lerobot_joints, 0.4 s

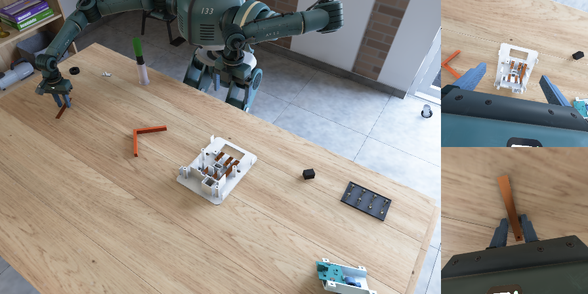R joints 80 50 -97 63 -89 73 -15, 549 -404 14, 1 1 -100, 48 -88 -1, 28. L joints -10 118 25 125 120 -84 42, 329 311 266, 0 0 -100, 0 100 0, 110. Torso joints 330. Base. Camera 1104 805 1027, -55 -38 -75, -57 82 0
{"right_j1.pos": 79.6, "right_j2.pos": 50.0, "right_j3.pos": -96.5, "right_j4.pos": 63.0, "right_j5.pos": -89.0, "right_j6.pos": 73.1, "right_j7.pos": -15.4, "right_grip.pos": 26, "left_j1.pos": -10.3, "left_j2.pos": 118.2, "left_j3.pos": 25.0, "left_j4.pos": 124.8, "left_j5.pos": 120.1, "left_j6.pos": -84.4, "left_j7.pos": 42.2, "left_grip.pos": 100, "t1.pos": 330.0, "forward.pos": 0.0, "left.pos": 0.0, "turn_left.pos": 0.0}

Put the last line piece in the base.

{"right_j1.pos": 79.6, "right_j2.pos": 50.0, "right_j3.pos": -96.5, "right_j4.pos": 63.0, "right_j5.pos": -89.0, "right_j6.pos": 73.2, "right_j7.pos": -15.4, "right_grip.pos": 0, "left_j1.pos": -10.3, "left_j2.pos": 118.3, "left_j3.pos": 25.0, "left_j4.pos": 124.8, "left_j5.pos": 120.1, "left_j6.pos": -84.4, "left_j7.pos": 42.2, "left_grip.pos": 100, "t1.pos": 330.0, "forward.pos": 0.0, "left.pos": 0.1, "turn_left.pos": 0.0}
